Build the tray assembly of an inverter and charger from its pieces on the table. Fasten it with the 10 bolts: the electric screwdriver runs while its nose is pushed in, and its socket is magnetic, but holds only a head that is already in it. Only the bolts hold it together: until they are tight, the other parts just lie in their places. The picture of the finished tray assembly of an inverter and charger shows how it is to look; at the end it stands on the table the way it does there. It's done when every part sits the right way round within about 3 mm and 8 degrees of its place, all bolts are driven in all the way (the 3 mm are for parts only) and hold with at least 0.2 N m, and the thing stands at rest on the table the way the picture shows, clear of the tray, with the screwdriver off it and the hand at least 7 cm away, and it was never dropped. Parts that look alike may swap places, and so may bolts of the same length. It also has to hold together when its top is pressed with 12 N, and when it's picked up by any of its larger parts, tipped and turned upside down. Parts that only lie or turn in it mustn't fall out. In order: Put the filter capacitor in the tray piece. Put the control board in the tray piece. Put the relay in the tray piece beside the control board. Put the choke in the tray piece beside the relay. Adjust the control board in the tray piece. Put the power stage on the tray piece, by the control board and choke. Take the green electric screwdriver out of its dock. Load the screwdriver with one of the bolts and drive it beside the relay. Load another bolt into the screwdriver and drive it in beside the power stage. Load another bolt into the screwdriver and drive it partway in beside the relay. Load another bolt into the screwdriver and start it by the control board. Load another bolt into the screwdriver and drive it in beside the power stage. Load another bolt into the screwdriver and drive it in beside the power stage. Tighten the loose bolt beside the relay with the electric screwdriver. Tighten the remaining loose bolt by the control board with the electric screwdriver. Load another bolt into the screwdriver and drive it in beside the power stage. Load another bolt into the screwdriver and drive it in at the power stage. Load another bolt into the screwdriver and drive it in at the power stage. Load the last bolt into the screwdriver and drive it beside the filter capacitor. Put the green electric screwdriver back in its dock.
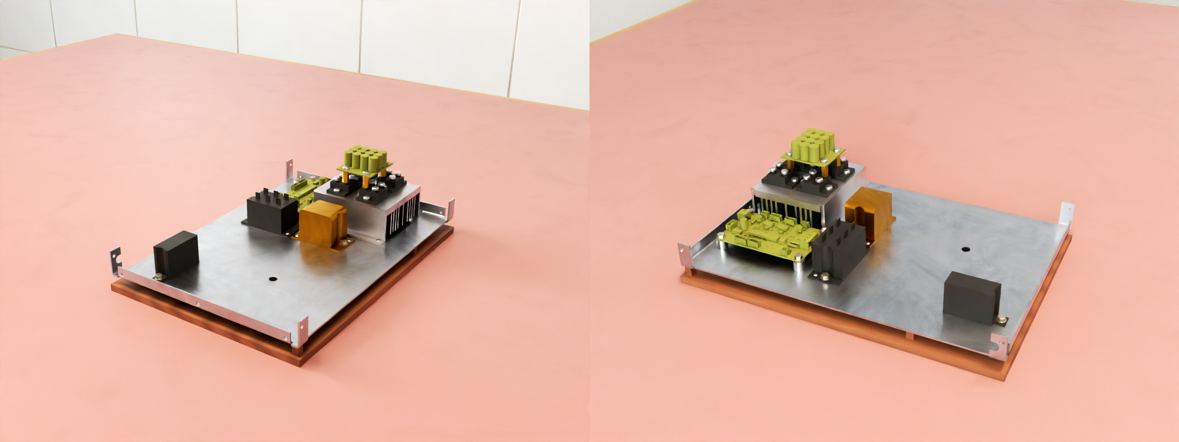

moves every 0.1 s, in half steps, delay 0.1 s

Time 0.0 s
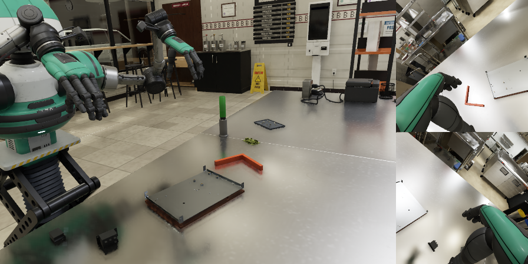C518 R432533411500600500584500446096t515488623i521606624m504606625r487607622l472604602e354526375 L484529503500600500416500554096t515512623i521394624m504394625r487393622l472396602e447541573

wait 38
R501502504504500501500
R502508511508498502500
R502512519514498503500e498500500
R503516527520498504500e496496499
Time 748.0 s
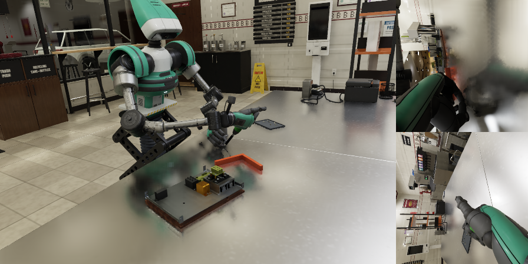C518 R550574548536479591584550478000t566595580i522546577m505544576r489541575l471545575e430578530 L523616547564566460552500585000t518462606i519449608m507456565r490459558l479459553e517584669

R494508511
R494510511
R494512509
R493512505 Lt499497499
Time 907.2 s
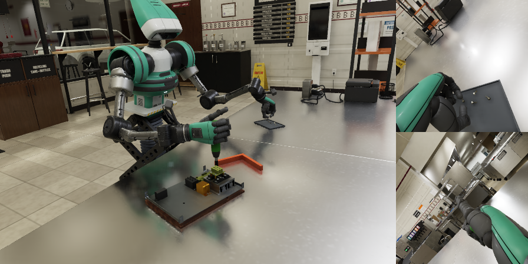C518 R521565479588495548547488413000t566595580i522545577m505543576r489541575l471545575e409584536 L589609622500600500425500434004t517467606i518439608m506457574r490460566l479461559e512587663

hold
hold
hold
hold
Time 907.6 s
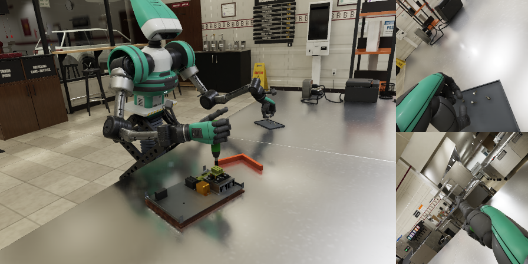C518 R521565479588495548547488413000t566595580i522545577m505543576r489541575l471545575e409584536 L589609622500600500425500434004t517467606i518439608m506457574r490460566l479461559e512587663

hold
hold
hold
hold
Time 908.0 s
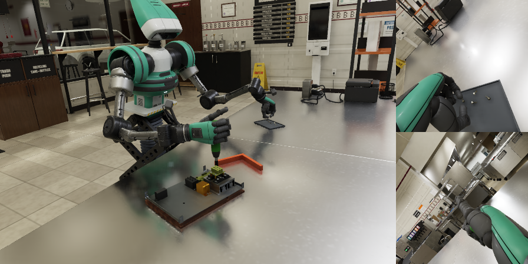C518 R521565479588495548547488413000t566595580i522545577m505543576r489541575l471545575e409584536 L589609622500600500425500434004t517467606i518439608m506457574r490460566l479461559e512587663

hold
hold
hold
hold
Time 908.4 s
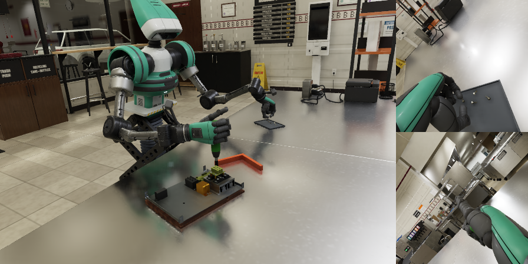C518 R521565479588495548547488413000t566595580i522545577m505543576r489541575l471545575e409584536 L589609622500600500425500434004t517467606i518439608m506457574r490460566l479461559e512587663

hold
hold
hold
hold
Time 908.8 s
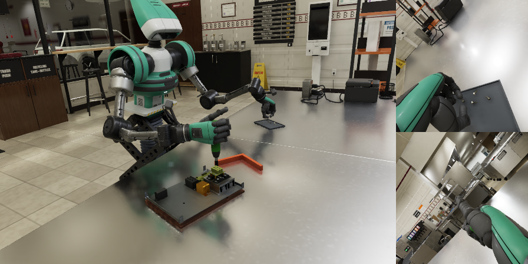C518 R521565479588495548547488413000t566595580i522545577m505543576r489541575l471545575e409584536 L589609622500600500425500434004t517467606i518439608m506457574r490460566l479461559e512587663

hold
hold
hold
hold
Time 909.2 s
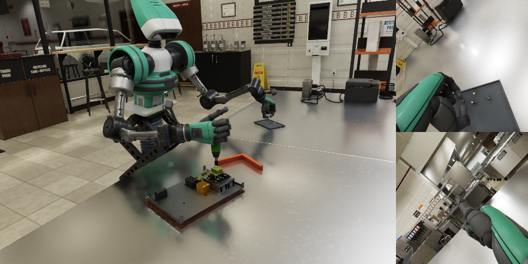C518 R521565479588495548547488413000t566595580i522545577m505543576r489541575l471545575e409584536 L589609622500600500425500434004t517467606i518439608m506457574r490460566l479461559e512587663

hold
hold
hold
hold
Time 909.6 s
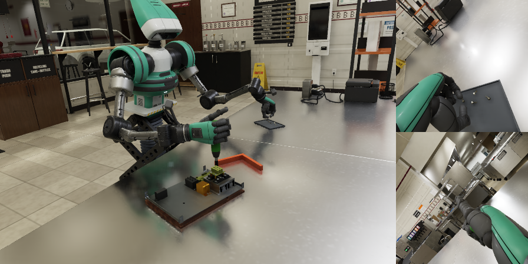C518 R521565479588495548547488413000t566595580i522545577m505543576r489541575l471545575e409584536 L589609622500600500425500434004t517467606i518439608m506457574r490460566l479461559e512587663

hold
hold
L500500500
R498494500 L503504496500496500500
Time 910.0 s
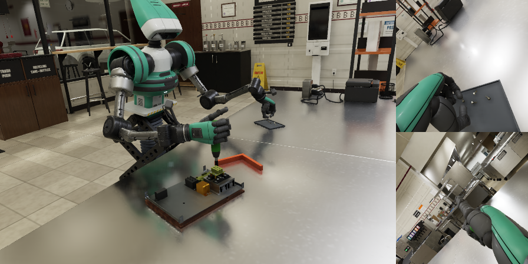C518 R521565479588495548547489413000t566595580i522545577m505543576r489541575l471545575e409584536 L589609622500600500425500434004t517467606i518439608m506457574r490460566l479461559e512587663

R498490500 L504510493500492500500
R498484500 L505518487500488500500
R498482500 L505522485500484500500
R498488502 L504522489500486500500
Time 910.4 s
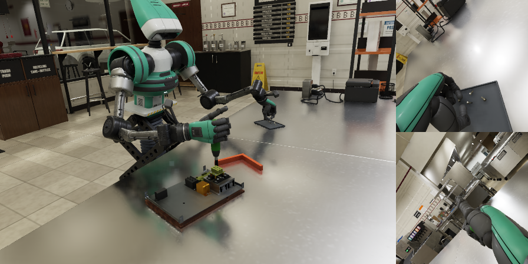C518 R521563478588495548547489413000t566595580i522545577m505543576r489541574l471545575e408584535 L590613619500600500432500427004t517467606i518439608m506457574r490460566l479461559e512586659

L502520492500490500500
R500498500 L501516496
L500512500
L500506500
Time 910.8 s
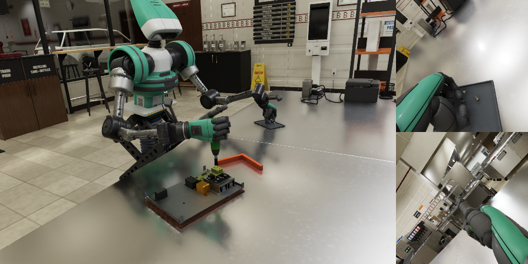C518 R521563478588495548547489413000t566595580i522545577m505543576r489541574l471545575e408584535 L590617618500600500434500425004t517467606i518439608m506457574r490460566l479461559e512585657

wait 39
L500500502
hold
hold
L502500502
hold
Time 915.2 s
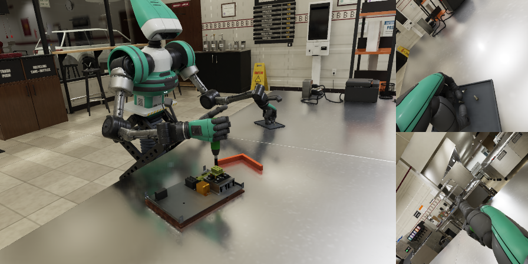C518 R521563478588495548547489413000t566595580i522545577m505543576r489541574l471545575e408584535 L591617618500600500434500425004t517467606i518439608m506457574r490460566l479461559e512585657

L500502500
hold
L498502502
L500498502
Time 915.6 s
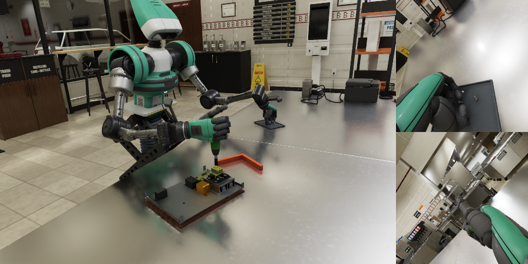C518 R521563478588495548547489413000t566595580i522545577m505543576r489541574l471545575e408584535 L591617618500600500434500425004t517467606i518439607m506457574r490460566l479461559e512585657

hold
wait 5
L498500500
Lt500495500i500505500
hold
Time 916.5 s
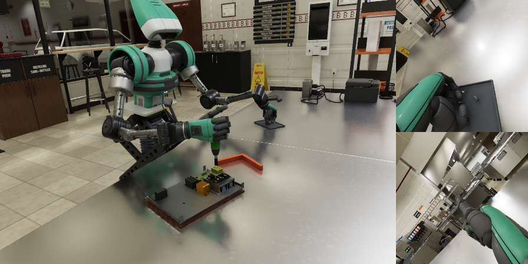C518 R521563478588495548547489413000t566595580i522545577m505543576r489541574l471545575e408584535 L591617618500600500434500425003t517466606i518440608m506457574r490460566l479461559e512585657

Li501505500
Li501505500
Li501505500
Lt500499500
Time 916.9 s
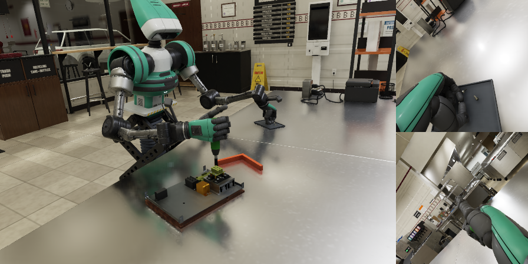C518 R521563478588495548547489413000t566595580i522545577m505543576r489541574l471545575e408584535 L591617618500600500434500425000t517462606i519447608m506457574r490460566l479461559e512585657

Lt500497500
Lt500496500
Lt500498500
Lt500499498i500503498
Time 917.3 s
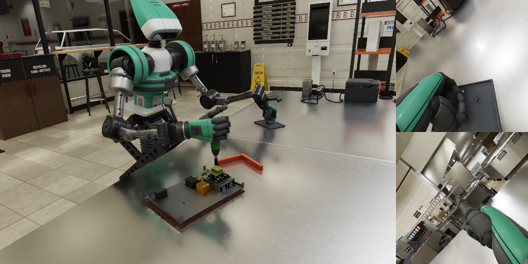C518 R521563478588495548547489413000t566595580i522545577m505543576r489541574l471545575e408584535 L590617618500600500434500425000t517460607i519448608m506457574r490460566l479461559e512585657

L500498502t501498498i501505497m500500497r500500497l501499498
hold
L500494500m500500497r500500497l501500497
L500490500t500496498m500500497r500500497l500500498
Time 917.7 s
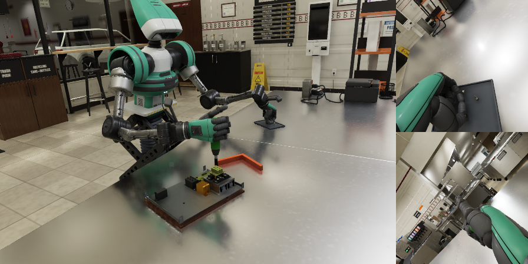C518 R521563478588495548547489413000t566595580i522545577m505543576r489541574l471545575e408584535 L590617618500600500434500425000t518461606i520449608m506457571r490460563l479461557e512585657

L500488500m500500497r500500497l500500498
Lm500500497l500500498
Lm500500497r500499498l500499498
Lm500499498
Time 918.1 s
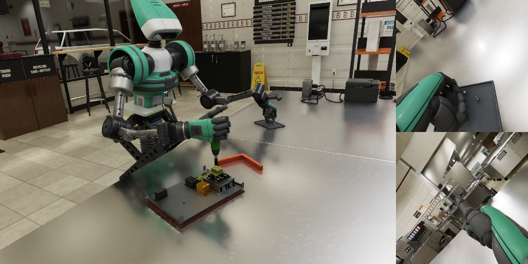C518 R521563478588495548547489413000t566595580i522545577m505543576r489541574l471545575e408584535 L590615618500600500434500425000t518461606i520449608m506457567r490460560l479461555e512585657

Lm500499498l500499499
Lr499499499l500499499
hold
Lr500499499
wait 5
R500494502 L500496502500502500500
R500490502 L498490500
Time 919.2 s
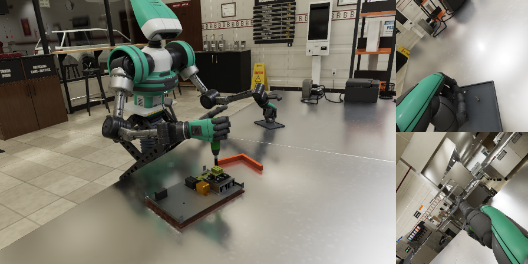C518 R521562478588495548547489413000t566595580i522545577m505543576r489541574l471545575e408583535 L591615618500600500433500426000t518461606i520449608m506456565r490458558l479459553e512585657

R502482509502496502500 L496478497498508498500
R509474518505492505500 L493462493497518493500
R518470534511486508500 L484452487496532491500
R527472550514478511500 L476446477496542489500
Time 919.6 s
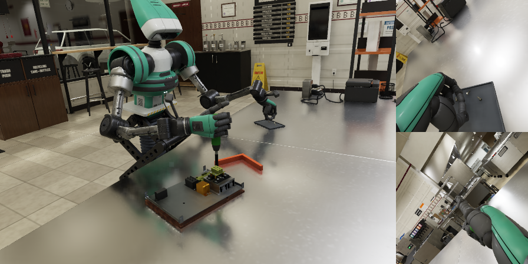C518 R523558482585495552552494415000t566595580i522545577m505543576r489541574l471545575e406580531 L589608616504600498425501434000t518461606i520449608m506456565r490458558l479459553e511587660

R537482567518474514500 L467450471497550487500
R546492577519472516500 L458458465495552485500
R548500583521472517500 L451466459495554483500
R548502587519472516500 L450472455497554483500e485512544
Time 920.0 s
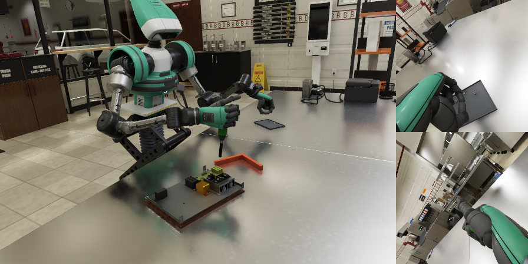C518 R532557501572494569569514429000t566595580i522545577m505543576r489541574l471545575e408576526 L580598607514599492405511471000t518461606i520449608m506456565r490458558l479459553e507590668

R548506587519474516500 L452476454500554482500
R548508587517474516500e533490488 L452480454502554482500
R548514587518474514500 L450486453502554482500
R548516585518474514500 L450488453502554480500
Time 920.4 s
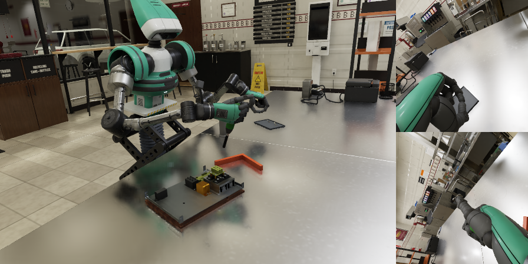C518 R541558517560491579578528444000t566595580i522545577m505543576r489541574l471545575e415575525 L572595598522597487403523504000t518461606i520449608m506456565r490458558l479459553e505592676

R548518583518474514500 L450490453504552478500
R546520583517474516500 L450492453504552478500
R543528580517474516500e553500511 L449494451507552477500
R538534575516476513500 L447498450507550477500
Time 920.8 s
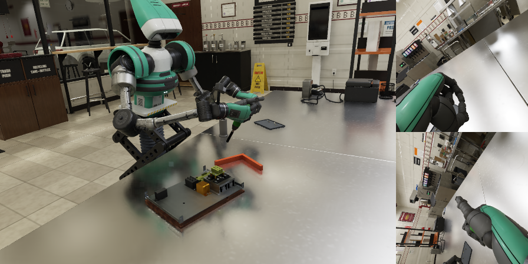C518 R549563535545485588583542464000t566595580i522545577m505543576r489541574l471545575e427575527 L562593588532593482416536541000t518461606i520449608m506456565r490458558l479459553e505591683

R528536563514480511500 L447500450509550475500
R513534547511486508500 L445502450509550475500e523486519
R500524529505492505500 L447502448511550474500
R493516517501496504500 L447506448513548474500
